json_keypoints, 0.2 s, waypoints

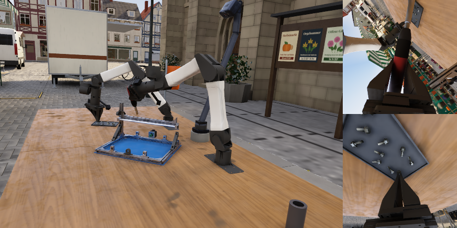R 463 -449 19, 9 -14 -99, 82 57 0, 2. L 322 -182 205, 55 -80 -24, 54 56 -63, 31. Camera 655 1112 408, -39 -90 -21, -92 39 5
{"right": {"points": [452.4, -432.0, 137.0, 454.3, -455.3, 18.7, 472.7, -442.5, 18.6]}, "left": {"points": [255.2, -86.0, 233.9, 335.3, -167.5, 189.3, 308.0, -196.1, 221.6]}}

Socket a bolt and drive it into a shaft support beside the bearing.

{"right": {"points": [451.9, -431.6, 146.0, 454.9, -454.0, 27.7, 471.4, -442.7, 27.7]}, "left": {"points": [255.2, -85.9, 234.1, 332.7, -170.2, 192.7, 310.7, -193.2, 218.6]}}
